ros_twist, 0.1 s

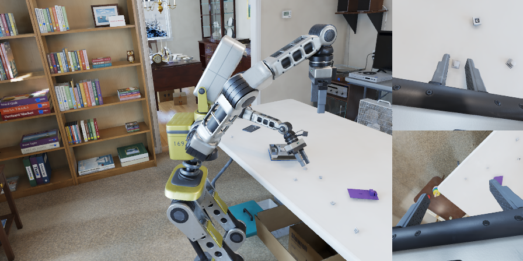R 442 -231 1277, 1 0 -100, -1 100 0, 110. L 495 272 797, 48 -41 -78, -65 -76 0, 30. Base. Camera 261 -1206 1580, -20 91 -37, 98 19 -8

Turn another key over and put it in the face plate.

right_twist: {linear: {x: 0.000, y: 0.000, z: 0.000}, angular: {x: 0.00, y: 0.00, z: 0.00}}
right_gripper: {position: 0.110}
left_twist: {linear: {x: -0.003, y: 0.006, z: -0.045}, angular: {x: 0.00, y: 0.00, z: 0.00}}
left_gripper: {position: 0.030}
cmd_vel: {linear: {x: 0.000, y: 0.000}, angular: {z: 0.00}}
